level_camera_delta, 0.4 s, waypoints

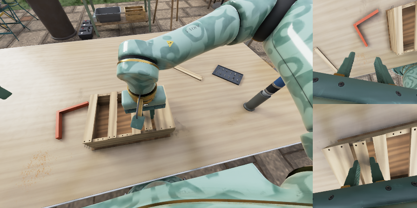R -33 350 179, 0 100 0, -98 0 -17, 23. L -389 210 175, 0 100 0, 95 0 -31, 46. Base. Head -12 57. Camera 456, 0 84 55, 100 0 0

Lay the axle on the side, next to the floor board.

R499503500500500500490 L500500500
